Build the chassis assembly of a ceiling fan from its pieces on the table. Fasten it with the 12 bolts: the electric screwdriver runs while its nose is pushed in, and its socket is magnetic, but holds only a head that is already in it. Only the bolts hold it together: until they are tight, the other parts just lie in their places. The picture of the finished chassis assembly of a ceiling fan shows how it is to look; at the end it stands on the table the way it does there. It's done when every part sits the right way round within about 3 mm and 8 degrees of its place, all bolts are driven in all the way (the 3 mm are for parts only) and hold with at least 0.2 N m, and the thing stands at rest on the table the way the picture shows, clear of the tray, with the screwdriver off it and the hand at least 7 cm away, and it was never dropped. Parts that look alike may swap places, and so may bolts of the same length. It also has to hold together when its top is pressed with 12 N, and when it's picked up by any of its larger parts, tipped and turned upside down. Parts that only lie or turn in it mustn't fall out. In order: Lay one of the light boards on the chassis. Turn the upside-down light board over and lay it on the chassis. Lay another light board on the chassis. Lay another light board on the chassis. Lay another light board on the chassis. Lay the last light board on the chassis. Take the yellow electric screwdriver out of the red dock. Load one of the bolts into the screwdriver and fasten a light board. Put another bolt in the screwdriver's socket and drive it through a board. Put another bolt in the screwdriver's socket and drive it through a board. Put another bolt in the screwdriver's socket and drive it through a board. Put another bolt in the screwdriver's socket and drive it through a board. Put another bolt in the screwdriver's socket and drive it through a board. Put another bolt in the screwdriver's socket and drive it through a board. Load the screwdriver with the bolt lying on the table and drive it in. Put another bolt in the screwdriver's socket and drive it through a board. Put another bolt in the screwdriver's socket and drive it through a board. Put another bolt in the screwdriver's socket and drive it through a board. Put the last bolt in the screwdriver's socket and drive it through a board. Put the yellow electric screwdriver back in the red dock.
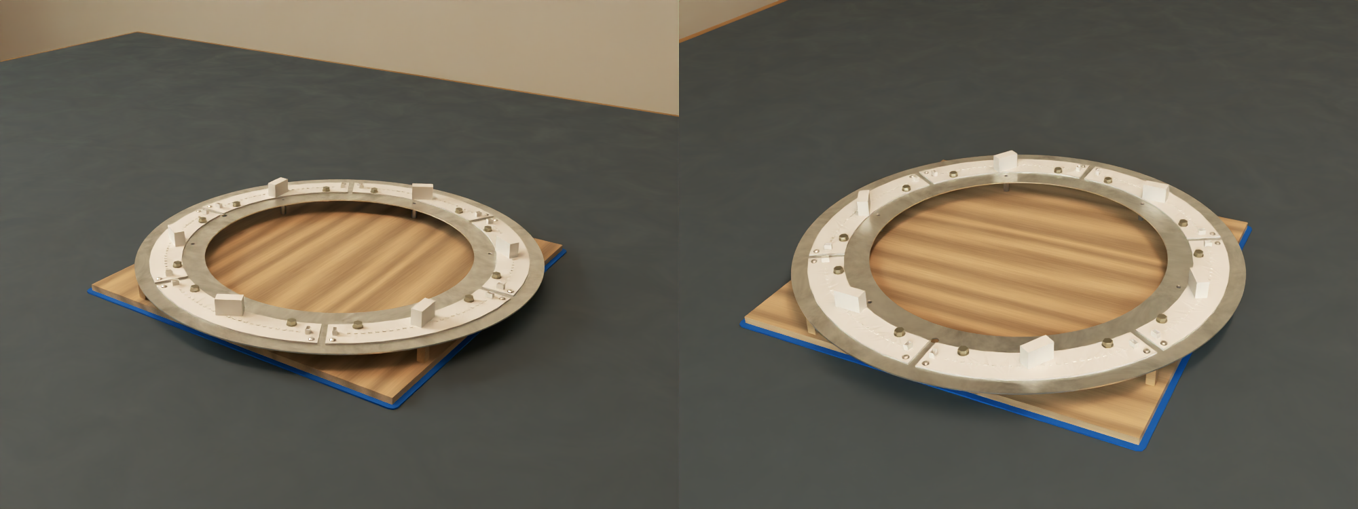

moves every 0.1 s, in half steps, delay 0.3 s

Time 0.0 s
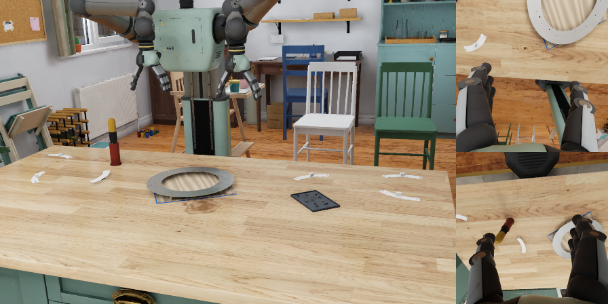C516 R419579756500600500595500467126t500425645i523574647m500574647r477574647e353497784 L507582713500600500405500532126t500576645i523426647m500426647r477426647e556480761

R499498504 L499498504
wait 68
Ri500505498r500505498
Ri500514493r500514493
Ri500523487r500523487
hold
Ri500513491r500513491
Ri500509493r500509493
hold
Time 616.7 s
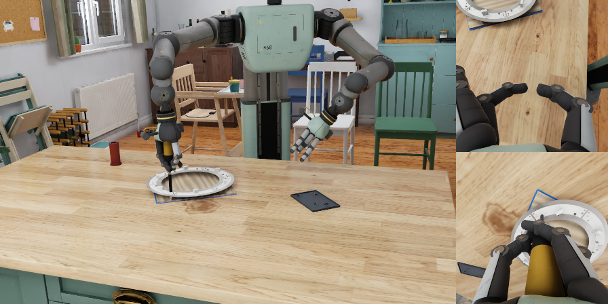C516 R451626644506600495434508574021t500497643i523493640m500536647r477490640e443535719 L562631695435576510522505597013t500516628i523397629m500486630r477398629e649567749

R561468536499490489500e480466515 L598500519484524490500e546458516
R578476542500488485500 L598504519484524490500
R587482547498486485500 L595504516484524490500
R593486548498486485500e479500519 L595508516486524490500
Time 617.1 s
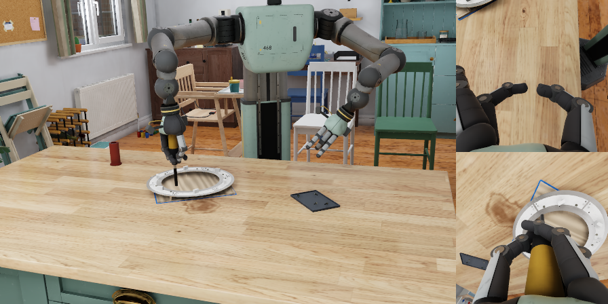C516 R459620648511599494431512571021t500497643i523493641m500536647r477490640e437529723 L582633699443582511538515591013t500516628i523397629m500486630r477398629e661559753

R593486548496486483500 L595506516486524488500e531460514
R595484549496484483500i500500501e486504513 L596506518488524489500
R594482546494484482500 L595502516486524488500e523456514
R593488550496486484500e492522508 L596510522488526489500
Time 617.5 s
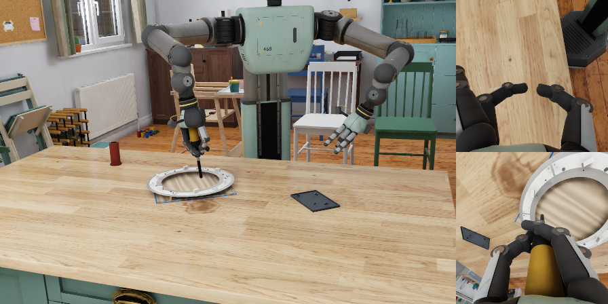C516 R481616659525597494425523562021t500497643i523493641m500536647r477490640e431528728 L606634702453587511557521579013t500516628i523397629m500486630r477398629e670553759

R594480546494486482500 L593500515488526491500e518468517
R591490550494486484500e497520503 L592508519490526489500
R594480544492486483500i500499499 L594500513488526489500e514458510
R591488548494486484500e505518495 L594508520491526487500
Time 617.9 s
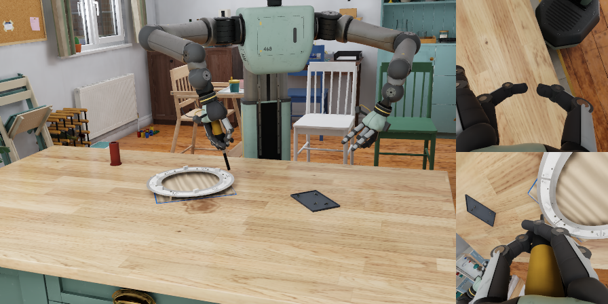C516 R502614669537593493422535553021t500497643i523493642m500536647r477490640e429530731 L626635705461591511573523565013t500516628i523397629m500486630r477398629e676547764

R594482544492486482500 L596500514491526487500e510470509
R591490548494488484500 L592508519493526488500
R592480544492488483500 L592500513492526490500
R589488549492486483500 L593508517495528488500
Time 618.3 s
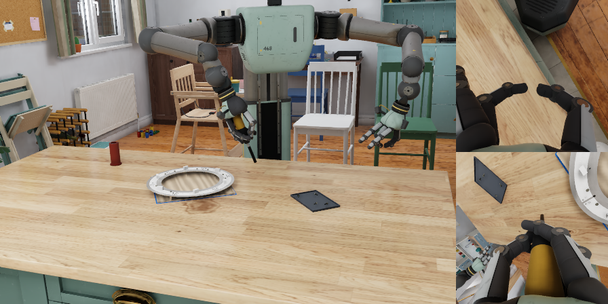C516 R522611679549587492423547542021t500497643i523493641m500536647r477490640e429533730 L647637709471595511586520548013t500516628i523397629m500486630r477398629e680540767

R587488547490488483500 L594504513493528488500
R591488548490488483500 L595504516493528488500
R591486548490488483500 L593506517495528488500e502488500
R591486548489488485500 L591506515497528489500
